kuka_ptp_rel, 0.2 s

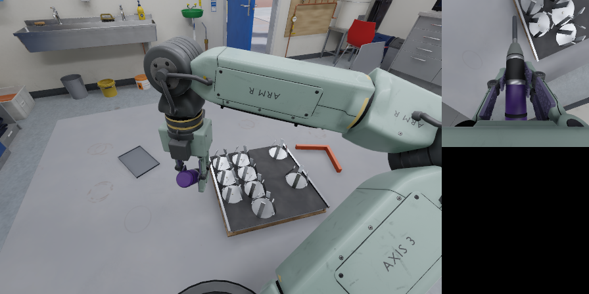R joints 66 114 -60 129 -51 96 86, 519 45 197, -3 -1 -100, -26 -97 2, 32. Torso joints 566. Base. Camera 239 -4 542, 74 -3 -67, -4 -100 0

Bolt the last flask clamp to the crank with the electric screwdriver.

PTP_REL {A1 1.17, A2 0.11, A3 0.62, A4 -0.45, A5 1.22, A6 0.38, A7 6.91}
GRIP(20.1)
